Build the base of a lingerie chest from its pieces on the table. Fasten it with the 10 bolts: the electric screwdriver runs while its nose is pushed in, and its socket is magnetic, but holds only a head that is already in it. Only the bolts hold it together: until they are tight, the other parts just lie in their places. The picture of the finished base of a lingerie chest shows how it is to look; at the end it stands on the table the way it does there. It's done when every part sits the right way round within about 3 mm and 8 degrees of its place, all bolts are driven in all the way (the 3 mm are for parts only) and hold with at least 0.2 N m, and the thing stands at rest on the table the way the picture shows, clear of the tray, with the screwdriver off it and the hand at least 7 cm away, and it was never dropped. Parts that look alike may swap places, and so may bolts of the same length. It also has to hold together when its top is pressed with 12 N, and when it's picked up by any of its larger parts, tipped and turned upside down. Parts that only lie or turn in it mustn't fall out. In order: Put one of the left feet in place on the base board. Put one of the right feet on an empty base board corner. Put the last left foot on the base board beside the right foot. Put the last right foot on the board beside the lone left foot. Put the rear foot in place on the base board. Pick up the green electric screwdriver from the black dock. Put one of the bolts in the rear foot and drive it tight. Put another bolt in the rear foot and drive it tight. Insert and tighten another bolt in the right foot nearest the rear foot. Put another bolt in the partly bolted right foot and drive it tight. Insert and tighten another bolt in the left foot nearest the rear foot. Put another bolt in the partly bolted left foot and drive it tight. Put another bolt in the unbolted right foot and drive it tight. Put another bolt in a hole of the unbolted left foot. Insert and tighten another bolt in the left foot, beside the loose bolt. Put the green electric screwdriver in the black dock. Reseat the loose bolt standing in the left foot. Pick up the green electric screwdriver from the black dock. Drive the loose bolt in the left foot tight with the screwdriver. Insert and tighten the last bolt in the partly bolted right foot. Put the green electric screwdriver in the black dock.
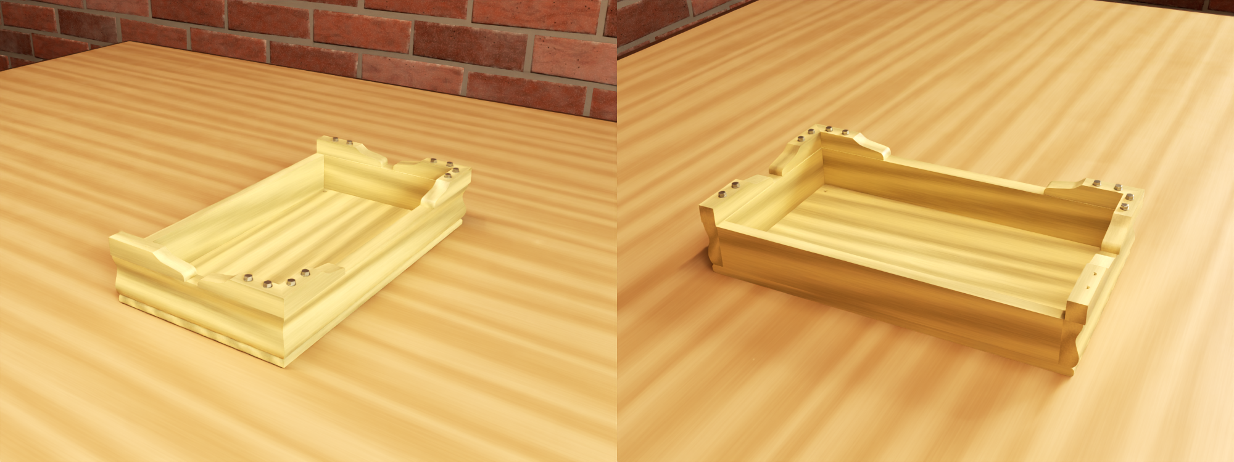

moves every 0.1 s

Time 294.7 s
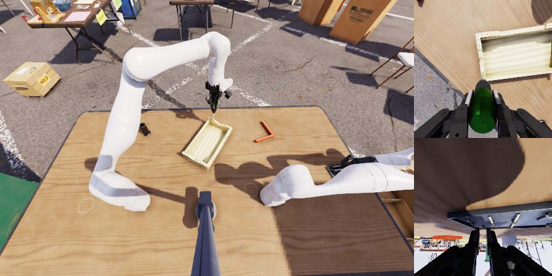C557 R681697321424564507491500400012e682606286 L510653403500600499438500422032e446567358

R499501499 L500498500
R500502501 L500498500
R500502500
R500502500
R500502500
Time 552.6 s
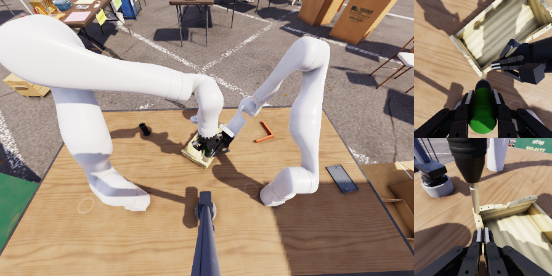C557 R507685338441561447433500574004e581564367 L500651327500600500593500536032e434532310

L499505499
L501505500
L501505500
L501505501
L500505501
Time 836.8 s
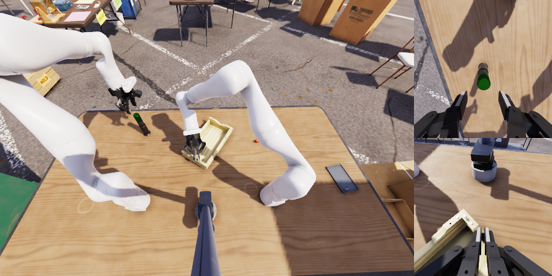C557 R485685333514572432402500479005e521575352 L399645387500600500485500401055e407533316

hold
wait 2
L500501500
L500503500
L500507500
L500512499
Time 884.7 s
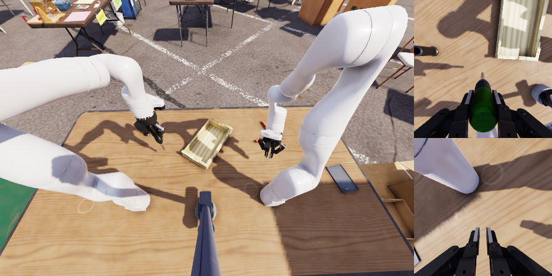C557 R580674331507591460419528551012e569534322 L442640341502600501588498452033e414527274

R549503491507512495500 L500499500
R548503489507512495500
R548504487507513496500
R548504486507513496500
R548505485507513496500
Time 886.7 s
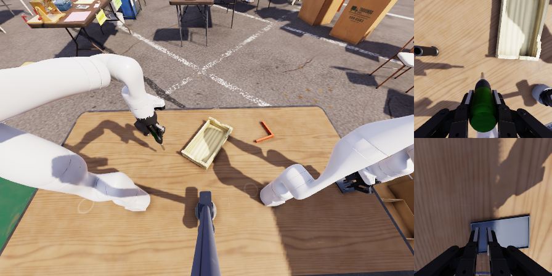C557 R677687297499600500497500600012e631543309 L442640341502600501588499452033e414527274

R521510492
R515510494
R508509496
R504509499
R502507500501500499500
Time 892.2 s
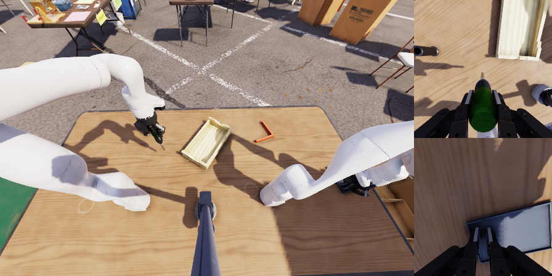C557 R683698297500600500509500600012e643552311 L442640341502600501588499452033e414527274

R501501503500505500500
R501501502500503500500
hold
R500499500
R500499498
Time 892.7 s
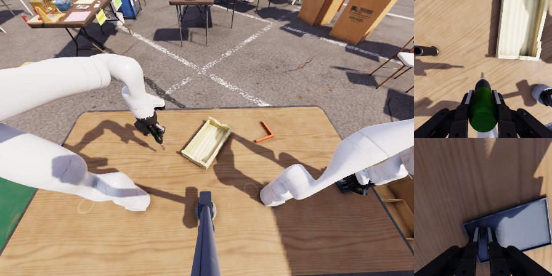C557 R683699298500600500515500599012e643552312 L442640341502600501588499452033e414527274

hold
hold
R500500500
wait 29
R500500500500501500500
R500500500500509500500
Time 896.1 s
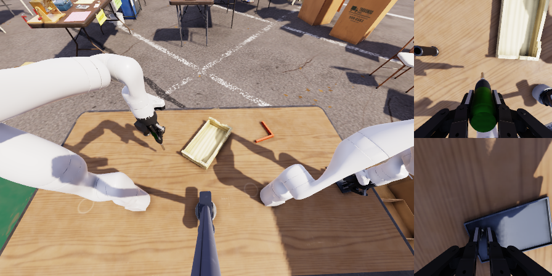C557 R683698297500600500515500599012e643552312 L442640341502600501588499452033e414527274

R501500499500517500500
R500501499500515500500
R500502499500507500500
hold
R500502500
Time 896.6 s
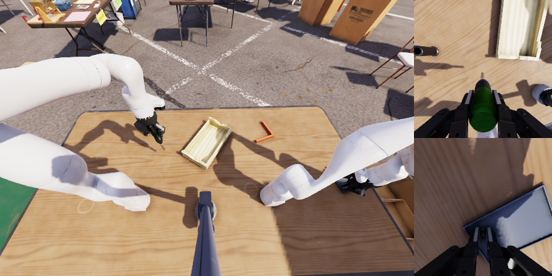C557 R683699297500600500533500595012e644553314 L442640341502600501588499452033e414527274

hold
R500501500500500500488
hold
hold
hold
hold
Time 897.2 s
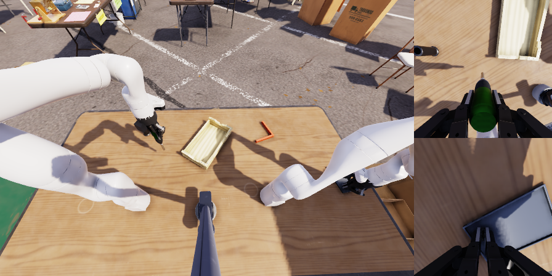C557 R683699297500600500533500595006e644553314 L442640341502600501588499452033e414527274

R500499500
R500495500
R501492500500504500500
R501492500500509500500
R501495500500515500500
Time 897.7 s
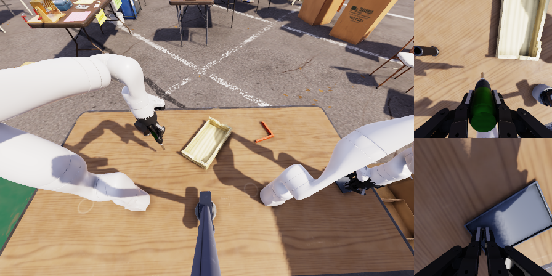C557 R683696297500600500541500591006e642552315 L442640341502600501588499452033e414527274

R500496500500521500500
R500496500500526500500e497506520
R500496500500530500500
R500498501500532500500
R501501500500532501500
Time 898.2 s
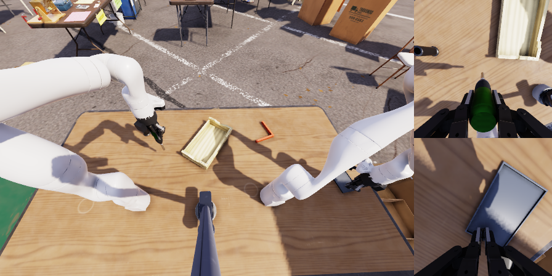C557 R683694297500600501577499564006e640554323 L442640341501600501588499452033e414527274

R501504500500530501500
R501504501500527500500
R500504501500523500500
R500504500500517500500
R500506500500511500500
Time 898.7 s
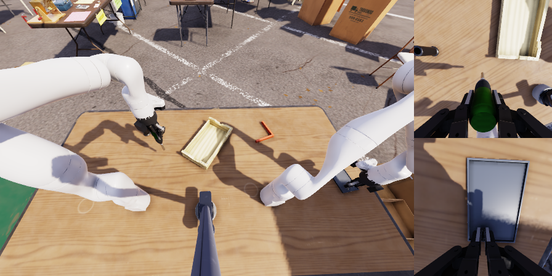C557 R684697298500600501598500521006e641558329 L442640341502600501588499452033e414527274

R500507500
R499507500
R500505500
R500502500500500500514
R500501500500500500506
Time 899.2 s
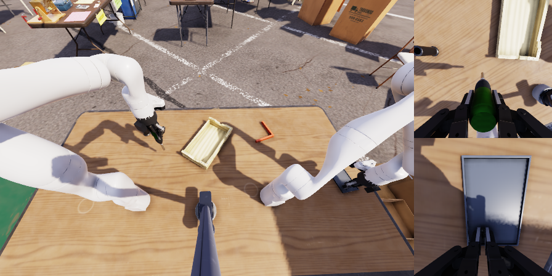C557 R684699298500600501598500518014e643560330 L442640341502600501588499452033e414527274

hold
hold
hold
hold
R501499500
R501496500
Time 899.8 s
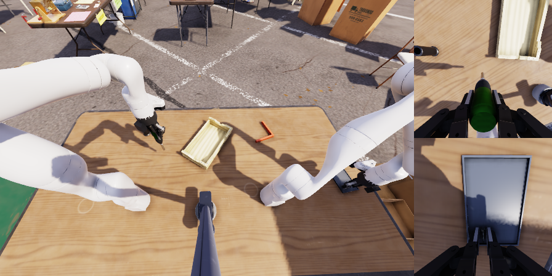C557 R684699297500600500598500518012e643560330 L442640341502600501588499452033e414527274

R501493500498500499500
R500493501494500499500
R499495501488500498500
R500497500482500497500
R499497500478500496500
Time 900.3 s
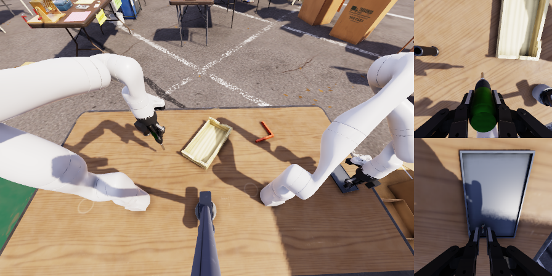C557 R684696298503599485598500518012e635562342 L442640341501600501588499452033e414527274

R500497501475500496500
R500496502474500495500
R500496502474500495500
R500497501476500496500
R501498502479500497500
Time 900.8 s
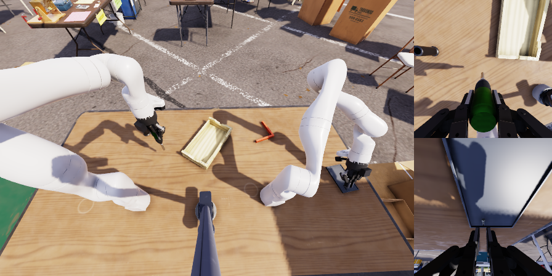C557 R683694298510583446598500518012e616588375 L442640341501600501588499452033e414527274

R500498501483500497500
R500499501486500498500
R500499500489500498500
R500500501492500499500
R499499501495500499500
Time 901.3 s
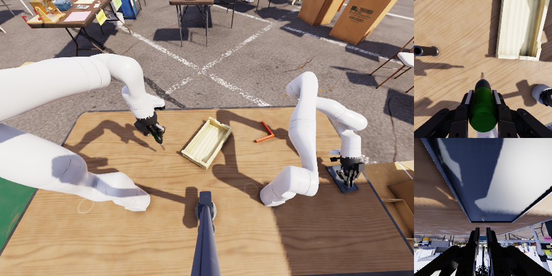C557 R683693299513567427598500518012e606608385 L442640341502600501588499452033e414527274

R501499500496500499500
hold
R500500501498500500500
hold
hold
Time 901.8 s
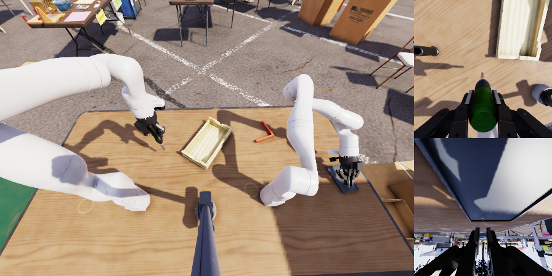C557 R683693299513565425598500518012e605612386 L442640341502600501588499452033e414527274

hold
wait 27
R500501500
R500503500
R500506500500499500500
R500507501
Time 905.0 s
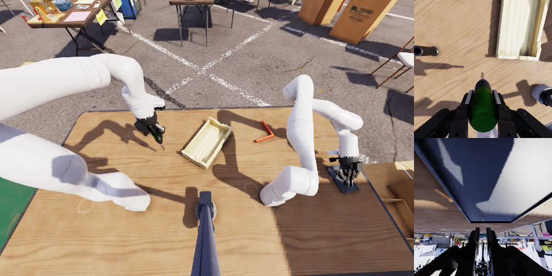C557 R684694299514565425598500518012e605613386 L442640341502600501588499452033e414527274

R499507501
R499507501500499500500
R499506500
R500505500
R500504499
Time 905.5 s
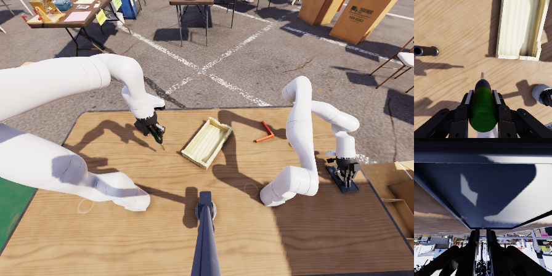C557 R683698300515565425598500519012e604615387 L442640341502600501588499452033e414527274

hold
R500501500
R500501500
R500502500500500500494
R500502500500500500494
R500502500500500500494
R500502500500499500495
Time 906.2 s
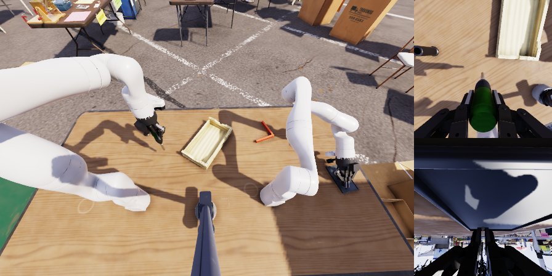C557 R683698300515564425598500519006e605616387 L442640341502600501588499452033e414527274

hold
hold
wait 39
R500499499
R501496498
R500489495
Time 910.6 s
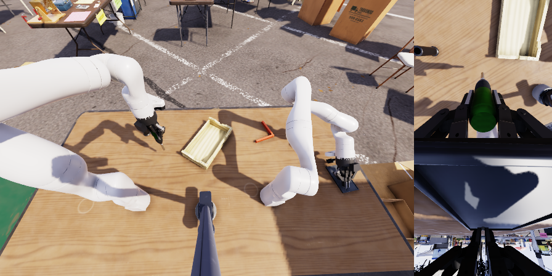C557 R683698299515564425598500520006e604615387 L442640341502600501588499452033e414527274

R498483493
R489480494500500501500
R478479498500499503500
R465482501500496506500
R456485505500493510500e461474499
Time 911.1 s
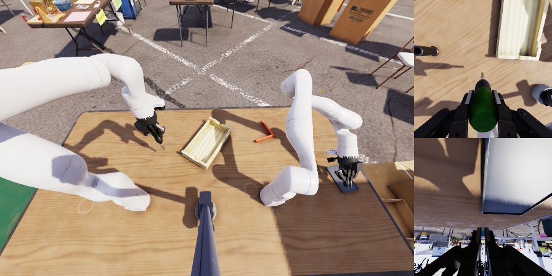C557 R675688297514565426597505523006e598605386 L442640341501600501588499452033e414527274

R453490508499490514500
R455493509499488516500
R456495508499488517500
R457495509499488517500
R457496509500487517500
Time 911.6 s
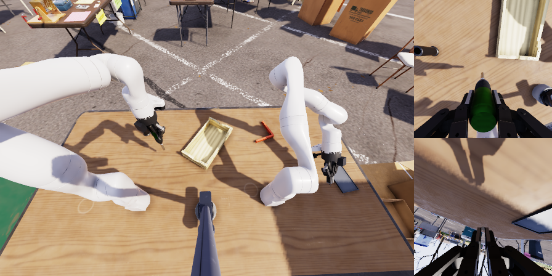C557 R651684302511568428585531542006e578590382 L442640341501600501588499452033e414527274

R456496509500487518500
R457496509500487518500
R457497509500487517500
R457497509500487517500
R457496509500487517500
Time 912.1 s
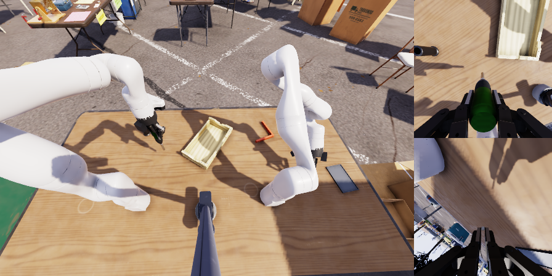C557 R628682306507571430559554560006e564574373 L442640341501600501588499452033e414527274

R457496509501487517500
R457496509501487517500
R457496509501487517500
R457496509502486516500
R457496509502486516500
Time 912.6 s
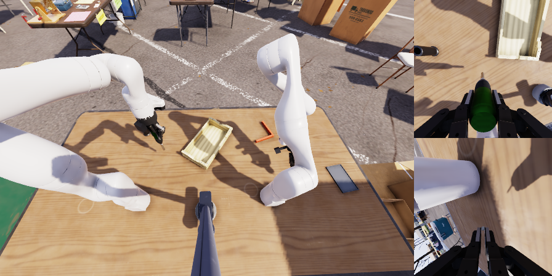C557 R608680311502574432528564571006e553560359 L442640341501600501588499452033e414527274

R457496509502486517500
R457496509502487517500
R457496508502486516500
R457496509502486516500
R457496509503486516500
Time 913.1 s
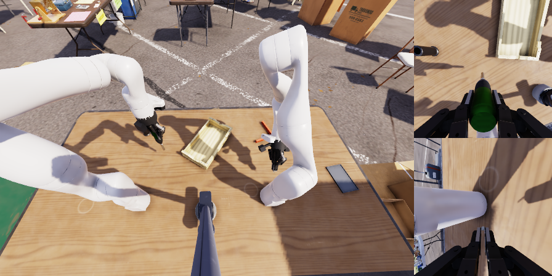C557 R585678315499576435488564576006e548550345 L442640341501600501588499452033e414527274

R457496510503486516500
R456496510503486516500
R456496511503486516500
R457496510504486516500e497493486
R457496510504486516500
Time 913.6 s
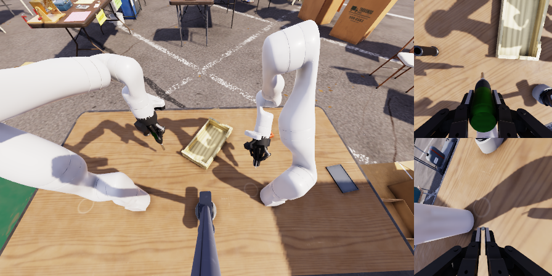C557 R560675321493579439448550570006e547544335 L442640341501600501588499452033e414527274

R457497510504485516500
R456497509504485516500
R456496510504486515500
R457496511504486515500
R457497511505485515500
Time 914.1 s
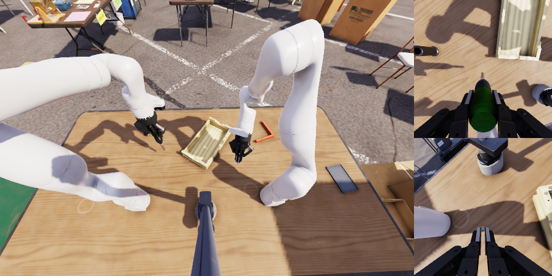C557 R537673326488580442420528554006e545543330 L442640341501600501588499452033e414527274

R456497510505485515500
R455497510505486514500
R457499510504488512500
R461501510503491509500
R465503509502494506500e486508503
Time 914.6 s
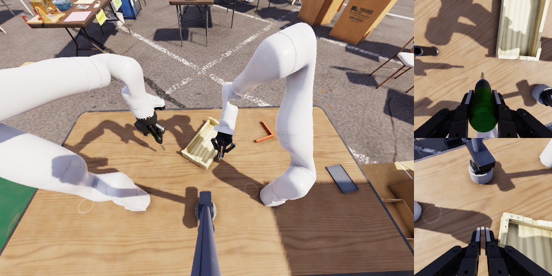C557 R515672331485582445406505533006e541544330 L442640341501600501588499452033e414527274

R469504507502497504500
R477507505501499503500
R483509504
R491511502
R496509501
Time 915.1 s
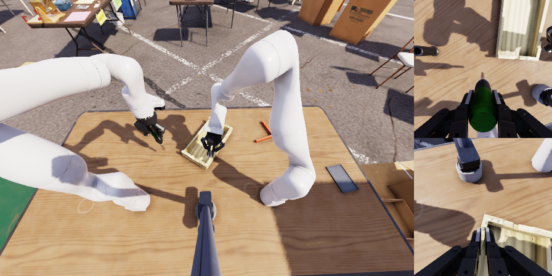C557 R503676333483582445405500530006e535548332 L442640341502600501588499452033e414527274

R500508500
R501506500
R501504501
R501503500
R500502500
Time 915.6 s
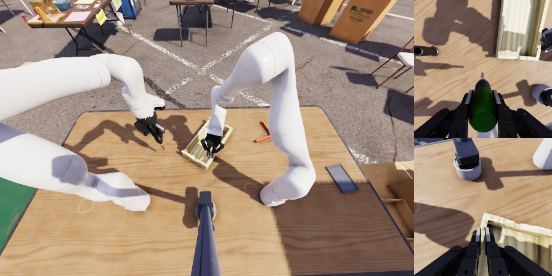C557 R503679333483582445405500530006e534550334 L442640341502600501588499452033e414527274

hold
hold
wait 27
R500501500
R500502500
R500502500
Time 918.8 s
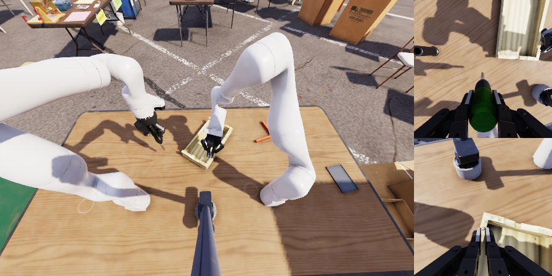C557 R503679333483582445405500530006e534550334 L442640341502600501588499452033e414527274

R499502500
hold
hold
R500501500
hold
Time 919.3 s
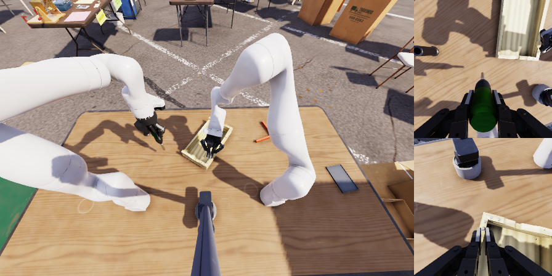C557 R503680333483582445405500530006e534550335 L442640341502600501588499452033e414527274

R500502500
R500501500
R500501500
R500501500
hold
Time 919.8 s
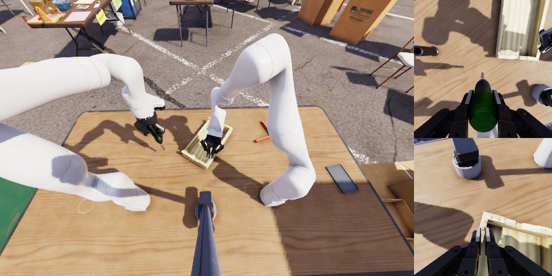C557 R503681333483582445405500530006e534551335 L442640341502600501588499452033e414527274

R500502500
R500502500
R500502500
hold
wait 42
R500501500
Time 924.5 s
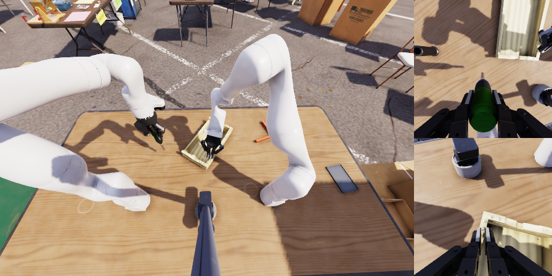C557 R503682333483582445405500530006e533551335 L442640341502600501588499452033e414527274

R500502500
R500504500
R500504500
R500503500500500500506
hold
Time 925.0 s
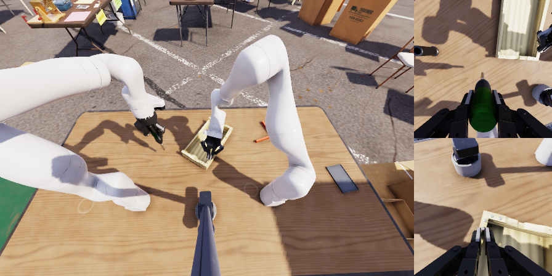C557 R503683333483582445405500530006e533552336 L442640341502600501588499452033e414527274

hold
hold
L501499500
R500497501 L504499499
R501492503 L508499499
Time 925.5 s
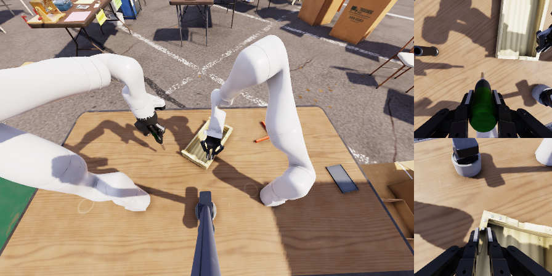C557 R503683333483582445405500530012e533552336 L442640341502600501588499452033e414527274

R502486505 L514498498
R506482507 L520498497
R514479511 L529497495
R523478515502500499500 L536497494
R532477517505500498500 L544497492
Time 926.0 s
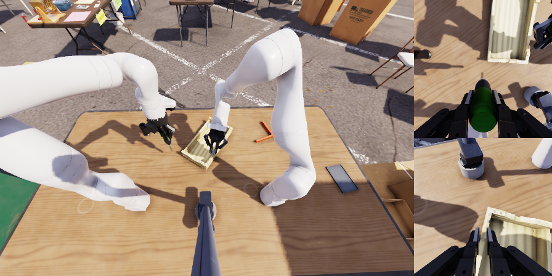C557 R509673338483583447405500531012e539547333 L455639339501600501588499452033e413527279

R538478517507500498500 L549497491500500499500
R544482520508500498500e522483483 L551496491
R545485519508499497500 L551496491
R546486519508500496500 L553496491
R547485519508500496500 L553496490
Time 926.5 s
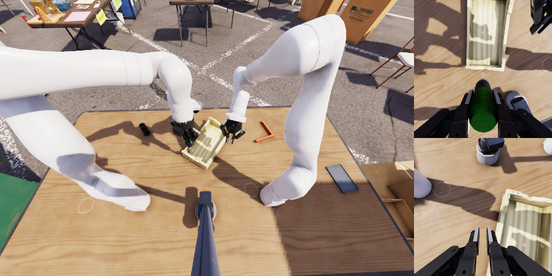C557 R531664348486590459405500531012e551538324 L481637334502600501588499452033e417528298

R547485520509500497500 L549498491
R546486519509499497500 L543501493
R546486519509499496500 L531508494
R547485520509500496500 L520516496
R547485521509500497500 L509519498
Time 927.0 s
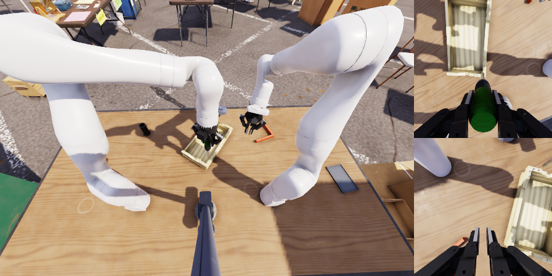C557 R556656358491596474405500531012e563532315 L501640330501600501588499452033e429532312

R546485520509500497500 L503517499
R546484520509500496500 L500512500
R546484520509500496500 L500509500
R546485519509499497500 L500507500
R546485519509500497500 L500505500
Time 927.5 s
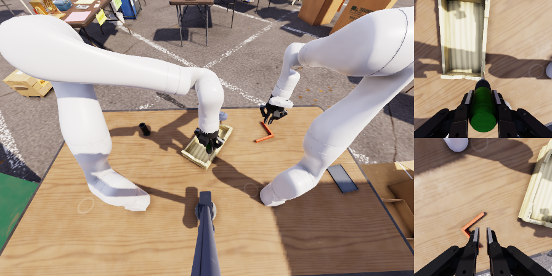C557 R580648368496599490405499530012e571529309 L502647330502600501588499452033e431533315

R542486517507500497500
R536488514506500497500 L499501500
R529491511504500498500
R523493509 L500500500
R516495507
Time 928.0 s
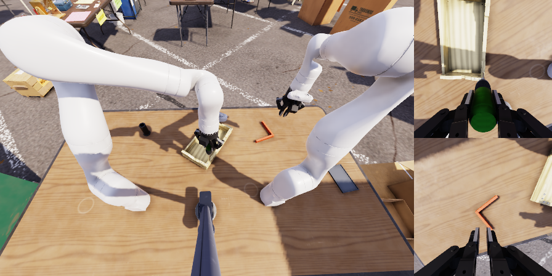C557 R598642375499600499405500530012e575529308 L502649330502600501588499452033e431533315

R510497505
R505498502501500500500
R502499502
hold
hold
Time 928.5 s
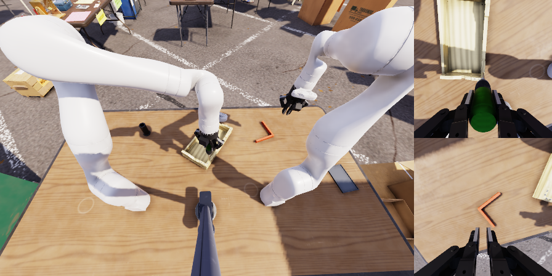C557 R601641377499600500405500530012e575529310 L502649330502600501588499452033e431533315

hold
R500500500
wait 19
L500501500
L500502500
L500502500
L501501500
L500501500
